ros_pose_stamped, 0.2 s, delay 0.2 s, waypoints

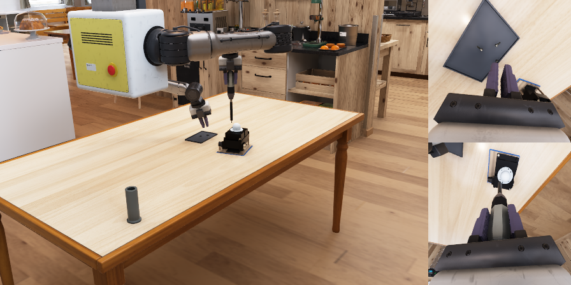R 496 -132 320, 2 1 -100, 57 -82 1, 30. L 557 65 77, 27 -12 -95, 55 -79 25, 9. Base. Camera -1072 -1215 733, 75 57 -34, 59 -80 -3
right_pose: {position: {x: 0.4960, y: -0.1324, z: 0.3199}, orientation: {x: 0.954, y: 0.299, z: 0.012, w: 0.000}}
right_gripper: {position: 0.0305}
left_pose: {position: {x: 0.5571, y: 0.0647, z: 0.0769}, orientation: {x: 0.940, y: 0.307, z: 0.113, w: 0.098}}
left_gripper: {position: 0.0091}
base: {forward: 0.0000, left: 0.0000, turn_left: 0.000}

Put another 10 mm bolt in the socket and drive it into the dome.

right_pose: {position: {x: 0.4947, y: -0.1350, z: 0.2931}, orientation: {x: 0.955, y: 0.295, z: 0.012, w: 0.000}}
right_gripper: {position: 0.0000}
left_pose: {position: {x: 0.5775, y: 0.0677, z: 0.0681}, orientation: {x: 0.762, y: 0.643, z: 0.040, w: 0.069}}
left_gripper: {position: 0.0095}
